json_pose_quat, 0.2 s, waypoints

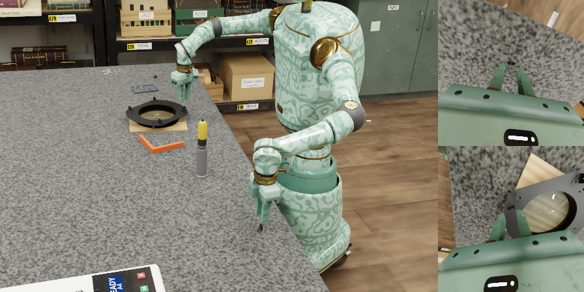R 503 -212 95, 2 -1 -100, 86 52 1, 24. L 437 599 54, 0 0 -100, -8 100 0, 27. Base. Camera 934 1807 975, -25 -85 -47, -96 26 4
{"right": {"position": [0.503, -0.212, 0.095], "rotation": [0.009, 0.491, 0.871, 0.000], "gripper": 0.024}, "left": {"position": [0.437, 0.599, 0.054], "rotation": [0.001, 0.041, -0.999, 0.001], "gripper": 0.027}, "base": [0.000, 0.000, 0.000]}

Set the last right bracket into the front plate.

{"right": {"position": [0.503, -0.212, 0.107], "rotation": [0.007, 0.491, 0.871, 0.002]}, "left": {"position": [0.435, 0.599, 0.034], "rotation": [0.000, 0.042, -0.999, 0.000]}, "base": [0.000, 0.000, 0.001]}
